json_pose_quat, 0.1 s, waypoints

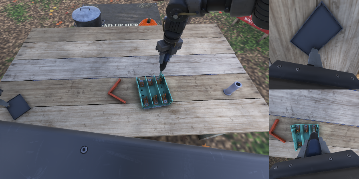R 589 -93 211, 0 0 -100, 50 -87 0, 33. L 304 794 30, 0 0 -100, -100 8 0, 0. Base. Head 7 60. Camera 117 8 693, 49 6 -87, 12 -99 0
{"right": {"position": [0.589, -0.093, 0.211], "rotation": [0.001, -0.966, -0.257, 0.001], "gripper": 0.033}, "left": {"position": [0.304, 0.794, 0.030], "rotation": [0.000, -0.677, 0.736, 0.002], "gripper": 0.000}, "base": [0.000, 0.000, 0.000], "head": [0.122, 1.049]}

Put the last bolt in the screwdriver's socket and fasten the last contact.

{"right": {"position": [0.589, -0.095, 0.201], "rotation": [0.002, -0.965, -0.263, 0.001], "gripper": 0.000}, "left": {"position": [0.303, 0.789, 0.025], "rotation": [-0.001, -0.676, 0.737, -0.002]}, "base": [0.000, 0.000, -0.001], "head": [0.119, 1.049]}
